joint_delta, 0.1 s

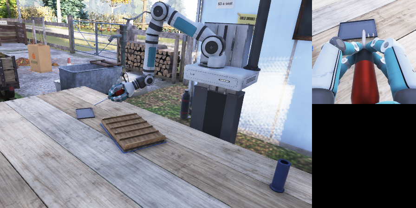R joints 74 56 119 133 64 -27, 372 -480 847, 81 -44 -40, -54 -28 -79, 19, tips 0 -19 145, 17 -6 145, 10 14 145, -10 14 145, -17 -6 146. Torso joints 716. Base. Camera 1223 552 1293, -73 -59 -34, -64 77 5

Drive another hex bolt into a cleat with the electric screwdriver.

R500497502500499501485t502523484i469508477m486480484r516475478l529506479 B500500500
